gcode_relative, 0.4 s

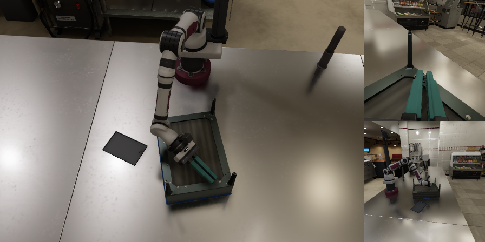R 561 99 109, 56 76 -34, 81 -59 1, 6. Camera 981 36 1108, -54 -5 -84, -8 100 0

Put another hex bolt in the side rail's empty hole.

G91 G1 X1.2 Y-0.9 Z-1.8 A0.0 B0.0 C0.0 S0.0
